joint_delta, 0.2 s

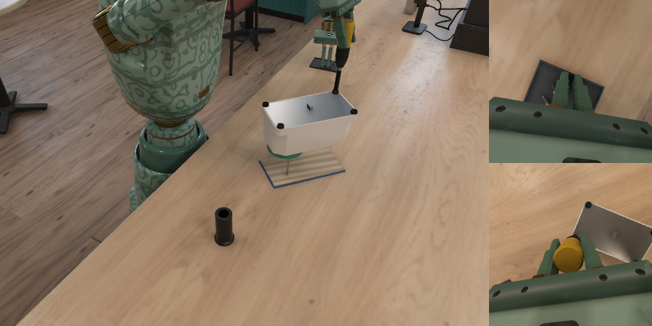R joints 134 2 -104 71 -106 101 -138, 581 16 344, 35 -4 -94, -13 -99 0, 32. L joints 36 92 -55 95 137 -61 -69, 393 474 20, 15 -43 -89, -95 -32 0, 9. Torso joints 244. Base. Camera 835 -935 786, -37 65 -66, 87 50 1

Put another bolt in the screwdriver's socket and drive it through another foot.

R497500500505499497506490 L500499500499499500500501 B500500500
